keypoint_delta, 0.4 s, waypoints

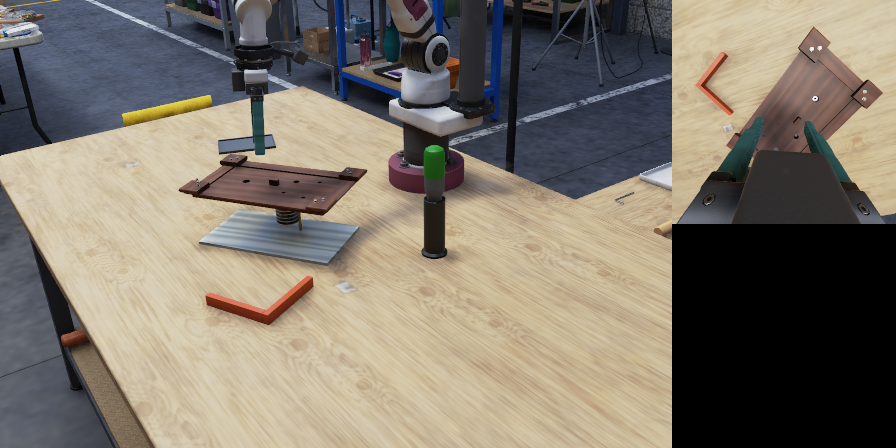R -168 456 1251, -5 100 -5, -16 4 99, 60. Camera 667, -3 45 89, 100 6 0

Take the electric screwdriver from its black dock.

R615475485536499504464500473
